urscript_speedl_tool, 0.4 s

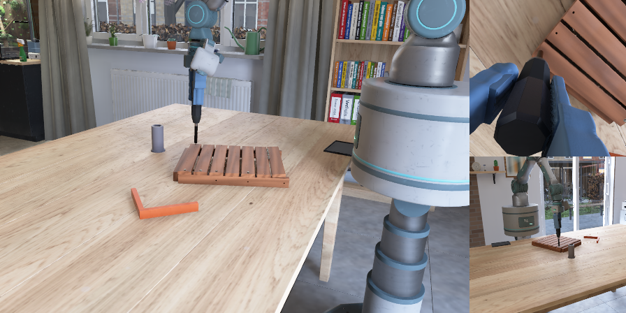R -107 223 1199, -4 100 -2, 37 0 -93, 29. Base. Camera 405, 1 32 95, 100 -3 0

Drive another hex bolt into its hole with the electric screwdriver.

speedl(in_tool([-0.001, 0.000, 0.005, 0.00, 0.00, 0.00]), a=5)
rq_move(255)
set_base([0.000, 0.000, 0.000])
